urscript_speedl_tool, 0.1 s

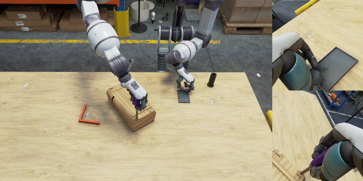R 14 1013 844, -3 100 1, 76 3 -65, 19, tips 22 37 154, 33 76 154, 9 77 154. L 341 1240 1158, -3 99 -16, -93 3 38, 0, tips 24 -44 133, 27 -73 135, 9 -54 92. Base. Camera 1260, 1 73 68, 100 -1 0

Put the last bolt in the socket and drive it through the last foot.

speedl(in_tool([0.051, -0.001, 0.006, 0.06, -0.50, 0.01]), a=5) # right
rq_move(246) # right
set_thumb([0.000, 0.000, 0.000]) # right
set_index([0.000, 0.000, 0.000]) # right
set_middle([0.000, 0.000, 0.000]) # right
speedl(in_tool([0.042, -0.017, 0.046, -0.01, 0.01, 0.05]), a=5) # left
rq_move(255) # left
set_thumb([0.000, 0.000, 0.000]) # left
set_index([0.000, 0.000, 0.000]) # left
set_middle([0.000, 0.000, 0.000]) # left
set_base([0.000, 0.000, 0.00])
